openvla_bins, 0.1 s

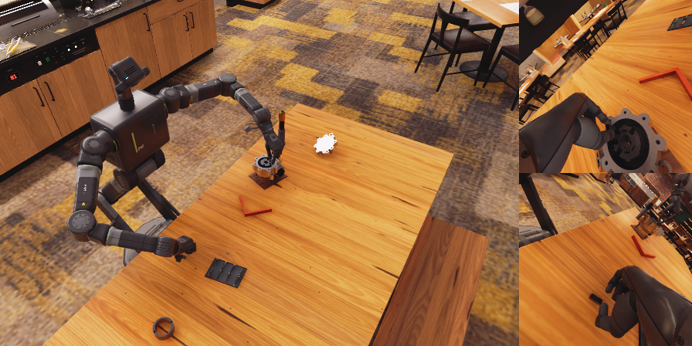R -318 347 1647, 2 74 67, 41 -62 67, 10, tips 17 29 106, 18 65 108, 6 43 74, -10 40 66, -22 39 60. L 64 -65 1911, 0 77 64, -63 -49 60, 0, tips 16 -35 125, 17 -56 126, 7 -45 64, -10 -42 58, -21 -41 52. Base. Camera 1383, -2 -74 -67

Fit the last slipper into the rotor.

128 128 128 128 128 128 27 128 128 128 128 128 128 128 128 128 128 128 128 128 128 128 127 128 128 128 127 127 0 128 128 128 128 128 128 128 128 128 128 128 128 128 128 128 128 128 128
